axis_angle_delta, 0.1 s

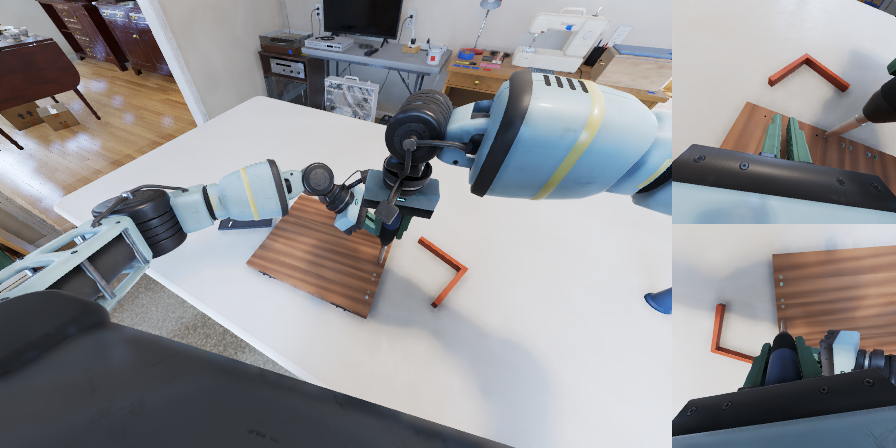R 495 -15 912, 1 0 -100, 0 100 0, 32. L 568 -6 816, 0 -79 -62, -100 0 0, 9. Base. Head 14 50. Camera 205 19 1258, 62 16 -77, 24 -97 0

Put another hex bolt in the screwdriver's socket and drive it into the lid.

right position: 0.0 0.2 0.1; rotation: 0.13 0.98 -0.12 0.3; gripper: 0.0
left position: 0.0 0.0 0.0; gripper: 1.0
base: 0.0 0.0 0.0
head: 0.1 0.0
